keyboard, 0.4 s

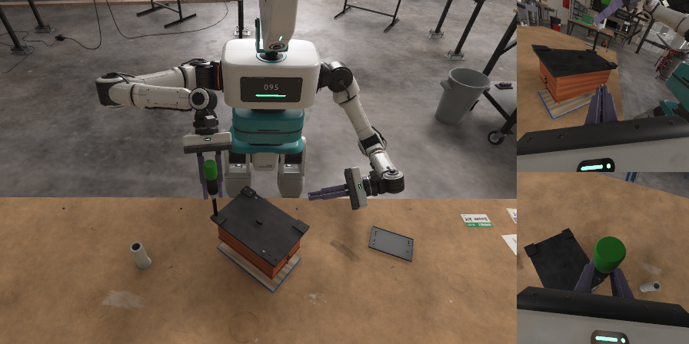R -112 693 575, 10 75 -65, -99 0 -16, 30. L 192 816 673, -96 26 -3, -14 -43 89, 2. Base. Camera 1767, 1 72 69, 100 -2 0

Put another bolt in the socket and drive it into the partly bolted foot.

R> x29 L> a36 r17 w9 k21 e4 j7 x2
